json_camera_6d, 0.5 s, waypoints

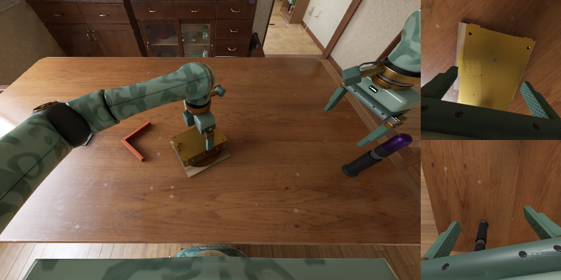R 342 -44 410, 0 57 82, -26 -79 55, 110. L -32 -21 554, 0 56 83, 49 72 -49, 110. Base. Head 0 55. Camera 535, 0 -57 -82
{"right": {"position": [0.342, -0.044, 0.410], "rotation": [-0.966, 0.209, -0.150, -0.258, -0.791, 0.555], "gripper": 0.110}, "left": {"position": [-0.032, -0.021, 0.554], "rotation": [0.871, -0.407, 0.276, 0.492, 0.718, -0.493], "gripper": 0.110}, "base": [0.000, 0.000, 0.000], "head": [-0.001, 0.960]}

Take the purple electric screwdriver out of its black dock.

{"right": {"position": [0.342, -0.044, 0.410], "rotation": [-0.966, 0.209, -0.150, -0.258, -0.791, 0.555], "gripper": 0.110}, "left": {"position": [-0.032, -0.036, 0.533], "rotation": [0.870, -0.407, 0.278, 0.493, 0.717, -0.493], "gripper": 0.110}, "base": [0.000, 0.000, 0.000], "head": [-0.001, 0.960]}
